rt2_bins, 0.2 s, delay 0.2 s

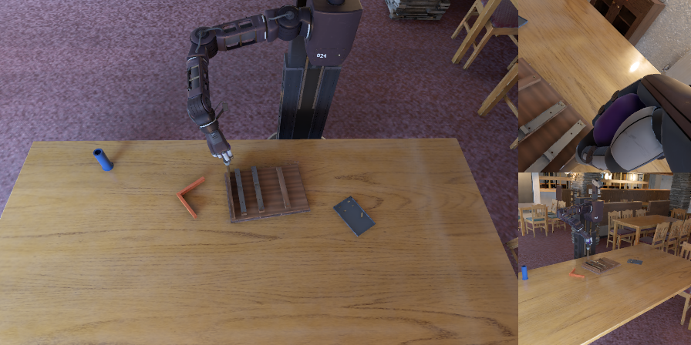R 475 -397 240, -6 18 -98, 93 37 1, 21, tips 13 22 105, 19 54 105, 6 57 104, -8 36 47, -18 35 43. Base. Camera 1132 -330 1180, -52 4 -85, 4 100 2

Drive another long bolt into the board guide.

0 128 128 123 128 128 128 234 128 128 128 128 128 128 128 128 128 128 128 128 128 128 128 128 128 128
